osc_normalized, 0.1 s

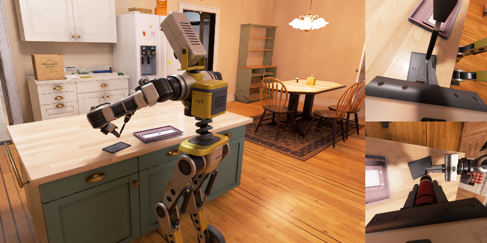R 470 65 207, 0 57 -82, -8 82 57, 35. L 470 169 80, 0 -67 -74, -100 0 0, 2. Base. Camera -730 1027 620, 60 -74 -30, -77 -63 2

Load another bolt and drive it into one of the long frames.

[0.005, 0.000, 0.004, 0.003, 0.127, -0.162, 1.00, -0.008, 0.003, 0.005, 0.000, 0.000, 0.000, 0.99, 0.000, 0.000, 0.000]
